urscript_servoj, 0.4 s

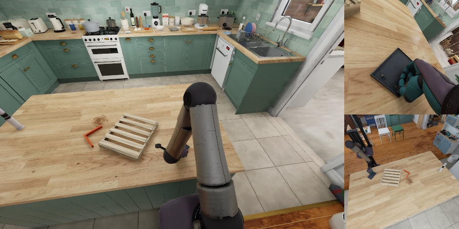R joints -3 52 19 126 65 -47 -15, 430 50 3, -1 1 -100, 77 -63 -2, 0, tips 17 39 106, 19 52 108, 7 44 67, -10 41 60, -21 40 54. Torso joints 680. Base. Camera 23 144 808, 70 -9 -71, -13 -99 0
servoj([-0.0530, 0.9056, 0.3285, 2.2010, 1.1403, -0.8242, -0.2692])
rq_move(255)
set_thumb([0.017, 0.039, 0.106])
set_index([0.019, 0.052, 0.108])
set_middle([0.007, 0.044, 0.067])
set_ring([-0.010, 0.041, 0.060])
set_little([-0.021, 0.040, 0.054])
set_torso([0.680])
set_base([0.000, 0.000, 0.0000])

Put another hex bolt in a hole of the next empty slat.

servoj([-0.0532, 0.8705, 0.3344, 2.2121, 1.1710, -0.8134, -0.2962])
set_thumb([0.017, 0.040, 0.105])
set_index([0.019, 0.050, 0.107])
set_middle([0.007, 0.044, 0.068])
set_ring([-0.010, 0.042, 0.060])
